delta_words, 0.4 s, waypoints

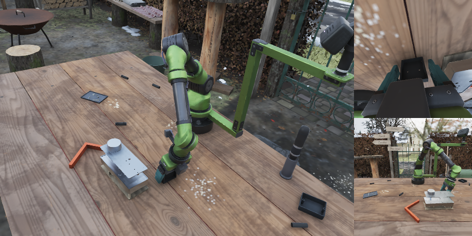R 24 728 707, -19 94 27, -80 1 -60, 78. Camera 756, 4 56 82, 100 -7 0

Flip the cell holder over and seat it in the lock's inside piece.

R right 3 up 2 near 4 tipaway 20 tipleft 15
